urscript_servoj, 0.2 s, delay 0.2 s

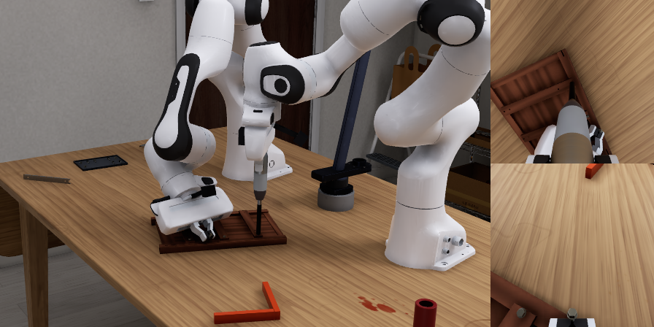R joints 45 34 -5 123 106 44 29, 454 58 36, -7 78 -63, 100 9 0, 2. L joints -80 34 119 157 -40 49 27, 333 104 209, 0 0 -100, 71 71 0, 32. Camera 1359 1529 774, -54 -78 -31, -83 56 2
servoj([0.7784, 0.6009, -0.0874, 2.1493, 1.8483, 0.7625, 0.5133]) # right
rq_move(249) # right
servoj([-1.3972, 0.5879, 2.0748, 2.7328, -0.7016, 0.8551, 0.4771]) # left
rq_move(152) # left

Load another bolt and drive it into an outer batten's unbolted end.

servoj([0.7761, 0.6020, -0.0875, 2.1486, 1.8464, 0.7637, 0.5130]) # right
rq_move(255) # right
servoj([-1.3982, 0.5901, 2.0768, 2.7317, -0.7006, 0.8584, 0.4765]) # left
rq_move(254) # left
